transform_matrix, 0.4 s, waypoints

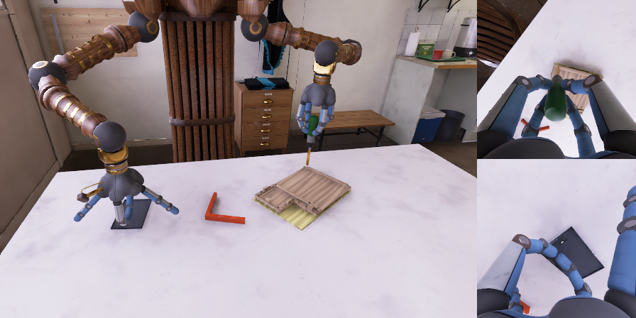R 718 -303 29, 0 0 -100, -100 7 0, 4, tips 0 -12 162, 146 0 157, 0 12 162, -146 0 157. L 508 383 200, -2 -3 -100, -3 100 -3, 30, tips 0 25 178, 25 0 178, 0 -24 178, -24 0 178. Base. Camera 1467 -108 629, -86 18 -48, 19 98 1
right matrix: -0.068 -0.998 0.000 0.718 -0.998 0.068 0.002 -0.303 -0.002 0.000 -1.000 0.029; gripper: 0.004; thumb: 0.000 -0.012 0.162; index: 0.146 0.000 0.157; middle: 0.000 0.012 0.162; ring: -0.146 0.000 0.157
left matrix: -0.999 -0.030 -0.016 0.508 -0.029 0.999 -0.031 0.383 0.017 -0.030 -0.999 0.200; gripper: 0.030; thumb: 0.000 0.025 0.178; index: 0.025 0.000 0.178; middle: 0.000 -0.024 0.178; ring: -0.024 0.000 0.178
base: 0.000 0.000 0.000

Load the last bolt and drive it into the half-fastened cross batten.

right thumb: 0.000 -0.011 0.162; index: 0.145 0.000 0.157; ring: -0.146 0.000 0.158
left matrix: -0.999 -0.030 -0.016 0.507 -0.030 0.999 -0.031 0.383 0.017 -0.031 -0.999 0.192; gripper: 0.015; thumb: 0.002 -0.001 0.162; index: -0.017 -0.002 0.148; middle: 0.000 0.016 0.149; ring: 0.012 0.000 0.154
